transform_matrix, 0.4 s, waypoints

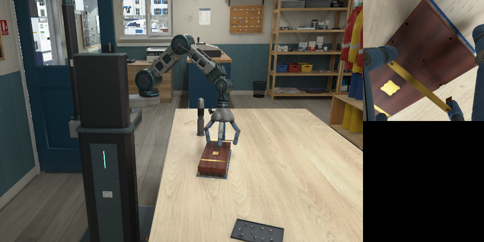R -80 -535 836, -20 3 -98, -14 -99 0, 105, tips 0 -61 157, 98 0 156, 0 64 157, -101 0 155. Base. Camera -1498 -456 1374, 95 8 -30, 8 -100 -1
matrix: 0.970 -0.137 -0.201 -0.080 -0.134 -0.991 0.032 -0.535 -0.204 -0.004 -0.979 0.836; gripper: 0.105; thumb: 0.000 -0.061 0.157; index: 0.098 0.000 0.156; middle: 0.000 0.064 0.157; ring: -0.101 0.000 0.155
base: 0.000 0.000 0.000

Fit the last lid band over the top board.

matrix: 0.971 -0.129 -0.201 -0.077 -0.125 -0.992 0.030 -0.526 -0.204 -0.004 -0.979 0.829; gripper: 0.090; thumb: 0.000 -0.050 0.156; index: 0.097 0.000 0.156; middle: 0.000 0.045 0.156
